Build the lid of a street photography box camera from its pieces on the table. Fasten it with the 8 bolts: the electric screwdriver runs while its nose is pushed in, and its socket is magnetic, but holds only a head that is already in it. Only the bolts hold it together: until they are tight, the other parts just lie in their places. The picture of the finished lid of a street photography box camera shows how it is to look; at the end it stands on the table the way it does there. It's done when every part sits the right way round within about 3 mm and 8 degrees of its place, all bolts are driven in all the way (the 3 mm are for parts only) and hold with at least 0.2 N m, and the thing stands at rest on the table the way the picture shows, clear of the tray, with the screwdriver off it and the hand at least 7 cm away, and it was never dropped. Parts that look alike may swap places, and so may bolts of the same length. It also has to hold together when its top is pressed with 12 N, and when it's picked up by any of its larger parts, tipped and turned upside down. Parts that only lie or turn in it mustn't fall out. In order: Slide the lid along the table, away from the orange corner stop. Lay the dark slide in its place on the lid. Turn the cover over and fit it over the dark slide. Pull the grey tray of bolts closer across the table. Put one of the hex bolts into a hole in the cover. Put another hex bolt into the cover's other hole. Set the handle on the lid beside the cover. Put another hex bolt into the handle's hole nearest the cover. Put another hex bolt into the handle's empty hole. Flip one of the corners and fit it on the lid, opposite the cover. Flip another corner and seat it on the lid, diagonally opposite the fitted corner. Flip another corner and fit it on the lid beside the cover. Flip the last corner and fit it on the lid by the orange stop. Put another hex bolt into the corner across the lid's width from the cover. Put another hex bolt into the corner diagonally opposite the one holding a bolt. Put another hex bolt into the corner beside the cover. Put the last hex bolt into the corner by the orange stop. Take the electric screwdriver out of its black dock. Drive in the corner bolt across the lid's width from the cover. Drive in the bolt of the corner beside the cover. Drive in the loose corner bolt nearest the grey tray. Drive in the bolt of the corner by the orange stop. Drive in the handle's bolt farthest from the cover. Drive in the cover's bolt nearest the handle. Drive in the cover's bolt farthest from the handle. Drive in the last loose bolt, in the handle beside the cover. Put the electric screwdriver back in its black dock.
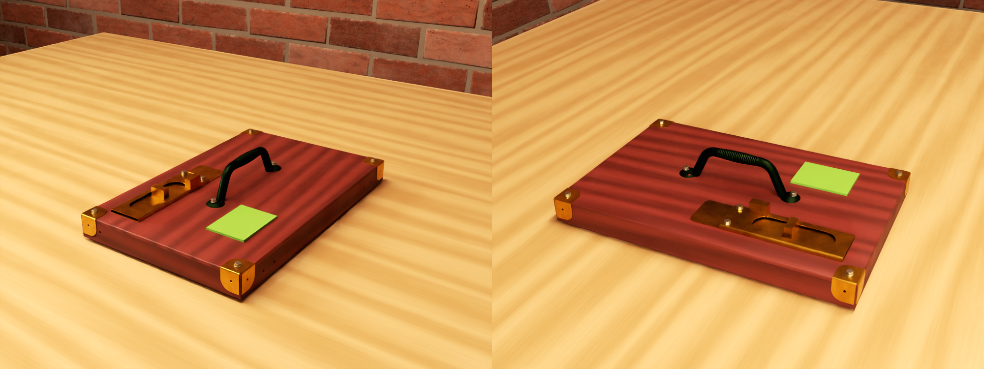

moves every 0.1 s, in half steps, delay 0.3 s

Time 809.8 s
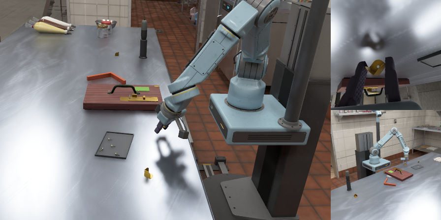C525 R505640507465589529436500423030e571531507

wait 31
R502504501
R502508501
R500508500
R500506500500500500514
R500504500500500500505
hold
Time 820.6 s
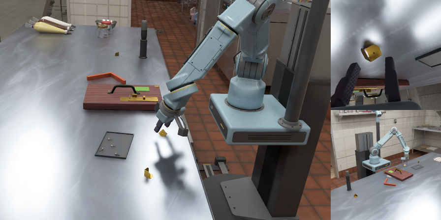C525 R504639506469591526436500423044e570529510

R499500502482498475503
R499500502479498472500
R499500502477498471496
R499500502477496471500
R499500502476496470493
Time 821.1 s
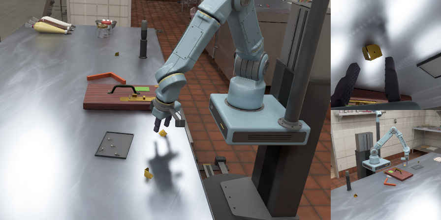C525 R504639506487599511437500422047e556524522

R499500502477498468500
R500502500478498470500
R501502498480496474500
R499502502483498476500
R499502502484498479500
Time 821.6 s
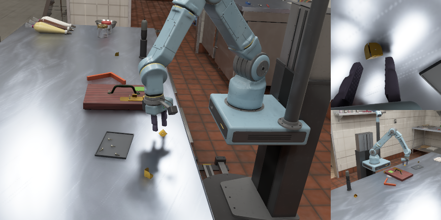C525 R504639507514598490439501421039e538524541

R500502500485498480503
R500500500487498481500
R500500500487498481495
R499502502488498483500
R500502500488498483500
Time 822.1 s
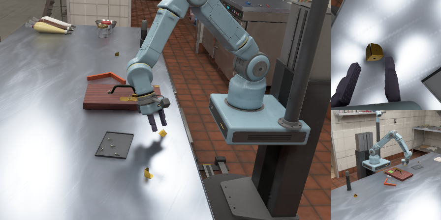C525 R503639507534591476441501419042e526529551

R500500500490498484500e472524529
R499500502489500486500
R502500501489500486500
R503500500490498487500
R500500500490498487500
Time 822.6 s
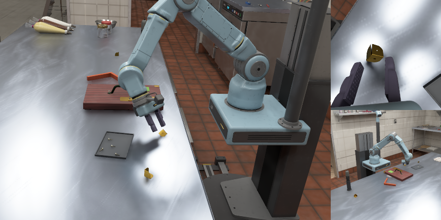C525 R503639507548581467443501418038e518535558

R499500502490498487500
R499500502493500487500
R498500499493500489500
R500500500493498489500
R500500500492498488500
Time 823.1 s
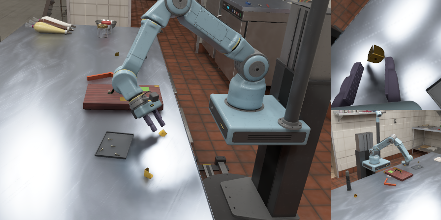C525 R503639507558571460444500417038e512541564

R500502500492498488500
R500502500493500489500
R500500500495500491500
R498500499495500493500
hold
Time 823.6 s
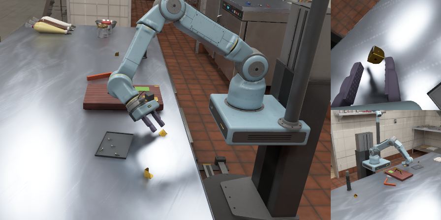C525 R503639507566561456445501417038e508547567

hold
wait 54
R507506498502498501500
R512510494503496500500
R512510494503496500500
R510506498
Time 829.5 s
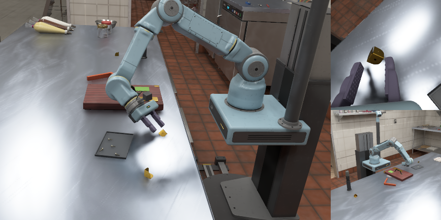C525 R503639507568557455444500417038e507549568

R507502501500498500500
hold
hold
R500500500500500500487
hold
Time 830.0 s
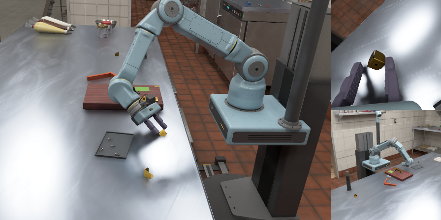C525 R506641506569558457447502415038e507550566

hold
hold
hold
R500500500500500500493
R500500500500500500504
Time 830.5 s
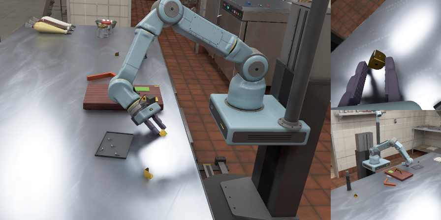C525 R506641506570558458447502415030e507550566

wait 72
R500492500
R500478500
R500468500502502501500
R502464501502506504500
R502466507505514507500
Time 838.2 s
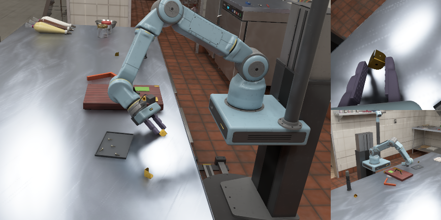C525 R506641506570558458447502415030e507549566

R500474516508522509500
R498482524508528512500
R498484532510530513500
R495484535513532513500
R492486535514532511500
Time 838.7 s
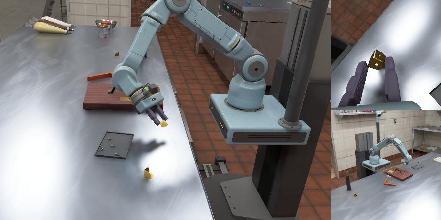C525 R506632508562563453438502421030e513539569

R489488535514532511500
R484490536515530510500
R479490535515530510500
R475490534516532508500
R469490534516532508500
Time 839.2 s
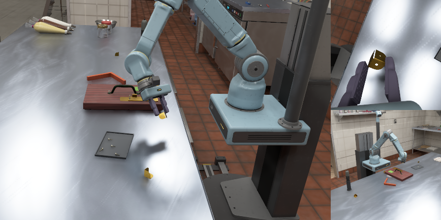C525 R505628517539575446418501443030e524525573

R462494534518530507500
R455496533518532507500
R452496533517532504500
R447496534517532504500
R438496535517530504500
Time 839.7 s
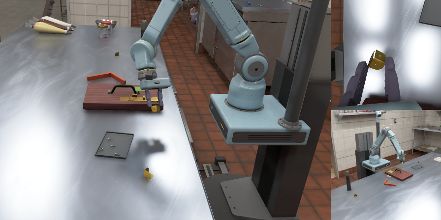C525 R497626527517585450405501470030e533518572

R432496533519530502500
R425498532518532500500
R422498529518532500500
R420496528518532500500
R415498526518532500500
